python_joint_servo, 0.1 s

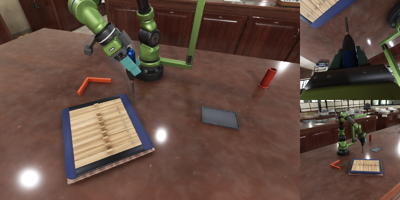R joints 30 14 23 102 -6 103 -157, 332 50 231, -23 54 -81, -93 -37 2, 40. Camera 785 231 508, -72 -20 -66, -29 96 2
arm.servo_j([0.527, 0.240, 0.409, 1.783, -0.112, 1.789, -2.740])
arm.gripper.move(0.040)

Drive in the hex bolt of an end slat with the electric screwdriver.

arm.servo_j([0.630, 0.157, 0.338, 1.836, -0.117, 1.832, -2.800])
arm.gripper.move(0.030)
